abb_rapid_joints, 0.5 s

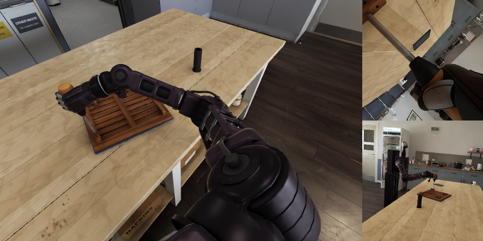R joints 43 44 -34 92 104 -43 -141, 613 -132 946, 93 34 -13, -36 91 -21, 0, tips 31 50 88, 17 30 68, 5 25 65, -7 21 62, -18 22 63. Torso joints 583. Base. Head -51 50. Camera 99 -62 1300, 41 -50 -77, -77 -63 0
MoveAbsJ [42.9,44.1,-33.6,91.8,104.3,-43.1,-140.9], vmax, fine, tool0;
g_MoveTo 0.0;
Set_thumb [30.5,50.5,87.8];
Set_index [16.6,30.1,68.1];
Set_middle [4.6,24.9,64.8];
Set_ring [-7.1,21.4,62.1];
Set_little [-17.8,22.5,63.1];
Set_torso [583.3];
Set_base [0.0,0.0,0.0];
Set_head [-50.7,50.0];

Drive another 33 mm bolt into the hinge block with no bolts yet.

MoveAbsJ [42.5,44.1,-33.6,91.7,104.3,-43.0,-141.3], vmax, fine, tool0;
Set_thumb [28.3,60.3,81.7];
Set_index [16.8,35.8,42.6];
Set_middle [4.5,38.7,47.7];
Set_ring [-8.1,35.3,44.1];
Set_little [-19.5,34.6,36.2];
